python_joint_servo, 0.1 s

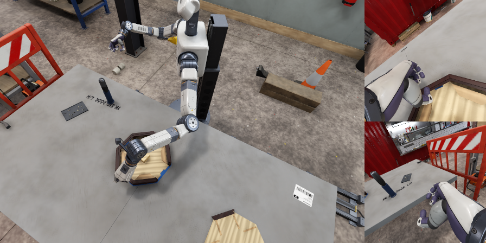R joints 38 41 -24 99 88 -61 30, 579 -137 128, -18 79 -58, 97 25 4, 20, tips 17 22 106, 17 71 107, 7 43 74, -10 40 66, -21 39 59. L joints -1 71 33 67 54 -76 21, 416 784 92, 7 -13 -99, -60 -79 6, 15, tips 17 -26 107, 17 -69 108, 7 -43 74, -10 -40 66, -21 -39 59. Torso joints 554. Base. Camera 178 1077 1048, -6 -54 -84, -100 4 5
right.servo_j([0.658, 0.714, -0.420, 1.724, 1.538, -1.071, 0.523])
right.gripper.move(0.020)
right.move_thumb(0.017, 0.022, 0.106)
right.move_index(0.017, 0.071, 0.107)
right.move_middle(0.007, 0.043, 0.074)
right.move_ring(-0.010, 0.040, 0.066)
right.move_little(-0.021, 0.039, 0.059)
left.servo_j([-0.012, 1.231, 0.581, 1.166, 0.937, -1.324, 0.358])
left.gripper.move(0.015)
left.move_thumb(0.017, -0.026, 0.107)
left.move_index(0.017, -0.069, 0.108)
left.move_middle(0.007, -0.043, 0.074)
left.move_ring(-0.010, -0.040, 0.066)
left.move_little(-0.021, -0.039, 0.059)
torso.move(0.554)
base.move(0.000, 0.000, 0.000)

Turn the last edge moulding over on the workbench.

right.servo_j([0.656, 0.716, -0.419, 1.729, 1.538, -1.071, 0.525])
right.move_thumb(0.017, 0.023, 0.107)
right.move_index(0.017, 0.071, 0.108)
left.servo_j([-0.016, 1.229, 0.590, 1.169, 0.936, -1.326, 0.357])
left.move_middle(0.007, -0.043, 0.075)
left.move_ring(-0.010, -0.041, 0.065)
left.move_little(-0.021, -0.040, 0.060)
base.move(-0.013, 0.007, 0.034)
